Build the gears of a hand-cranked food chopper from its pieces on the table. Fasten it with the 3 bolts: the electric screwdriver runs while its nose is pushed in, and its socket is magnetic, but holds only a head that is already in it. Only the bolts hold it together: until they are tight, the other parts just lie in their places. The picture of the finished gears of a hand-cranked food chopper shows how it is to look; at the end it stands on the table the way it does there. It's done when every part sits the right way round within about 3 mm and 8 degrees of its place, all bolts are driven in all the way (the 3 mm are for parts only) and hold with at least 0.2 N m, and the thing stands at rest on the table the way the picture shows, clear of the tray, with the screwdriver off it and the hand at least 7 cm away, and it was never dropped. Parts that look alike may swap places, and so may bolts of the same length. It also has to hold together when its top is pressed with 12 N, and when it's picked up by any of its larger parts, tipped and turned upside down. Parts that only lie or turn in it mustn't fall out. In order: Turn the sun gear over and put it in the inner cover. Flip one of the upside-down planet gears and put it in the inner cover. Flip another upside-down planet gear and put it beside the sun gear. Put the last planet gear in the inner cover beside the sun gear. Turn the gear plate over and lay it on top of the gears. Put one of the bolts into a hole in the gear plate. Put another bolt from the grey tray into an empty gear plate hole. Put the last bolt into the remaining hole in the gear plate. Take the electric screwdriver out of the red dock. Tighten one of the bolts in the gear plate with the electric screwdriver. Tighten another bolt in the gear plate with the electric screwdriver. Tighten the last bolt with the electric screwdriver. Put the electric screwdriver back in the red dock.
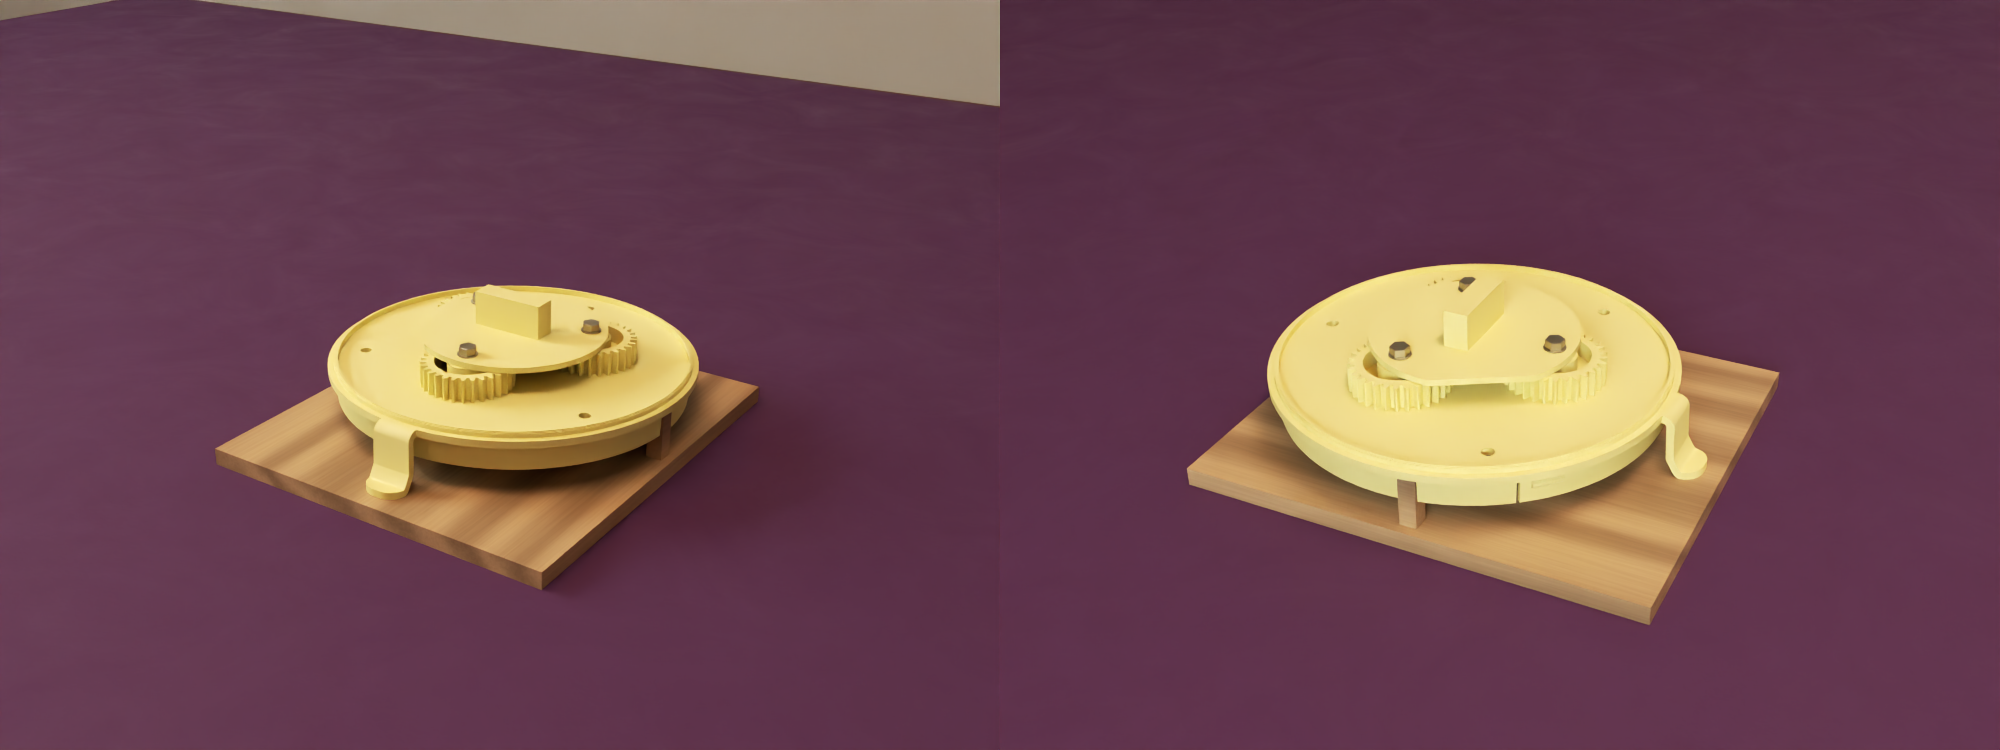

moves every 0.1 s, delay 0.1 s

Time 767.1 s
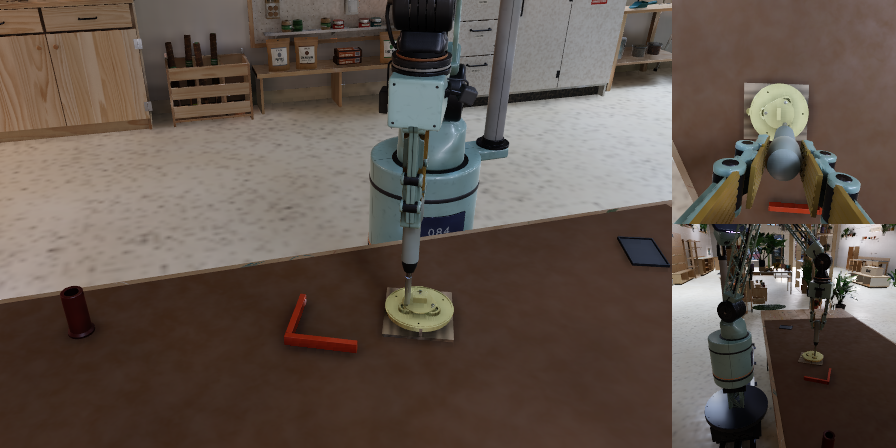C530 R528626475500600501476501403036e545463561

R500502500
R500503500
R500503500
R500503501
R500504501
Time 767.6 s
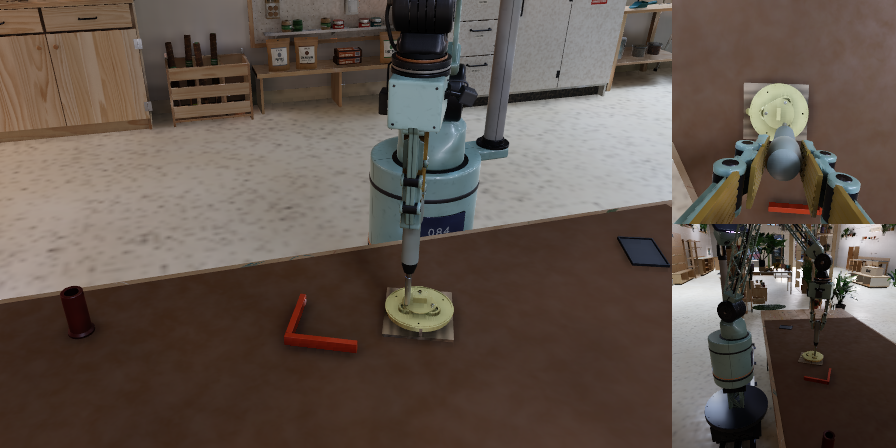C530 R528627474500600501476501403036e545464561

hold
R501504500
hold
hold
R500504501
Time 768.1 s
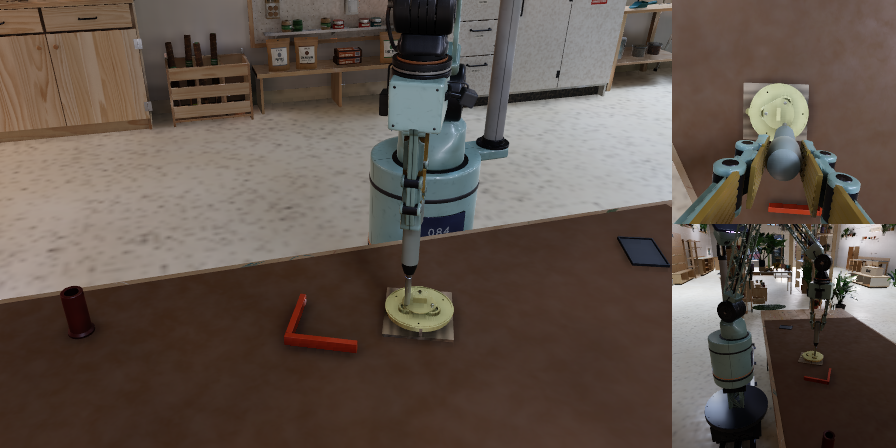C530 R529627474499600501476501403036e545464561

hold
R500504500
R500504500
R500505501
hold
